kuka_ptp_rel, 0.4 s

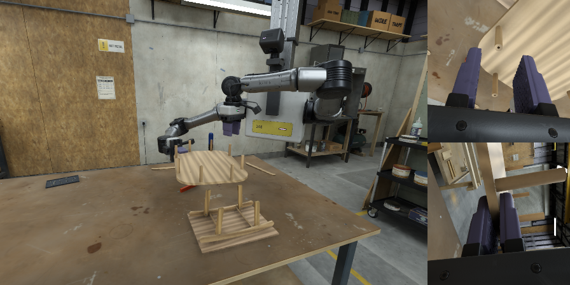R joints 34 65 -45 105 161 -34 -4, 525 -254 259, 41 91 0, 0 0 100, 7. L joints 111 7 -97 95 111 -84 -20, 449 -71 361, -1 0 -100, 96 -26 -1, 36. Torso joints 324. Base. Camera 1167 239 519, -85 -46 -25, -48 88 3

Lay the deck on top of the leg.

R: PTP_REL {A1 1.09, A2 -1.22, A3 -0.66, A4 -0.46, A5 -0.75, A6 0.52, A7 0.52}
R: GRIP(0.0)
L: PTP_REL {A1 0.14, A2 0.68, A3 -0.18, A4 -0.11, A5 -0.15, A6 -0.43, A7 -0.78}
SET_base({forward -60.5, left -70.1, turn_left -9.75})
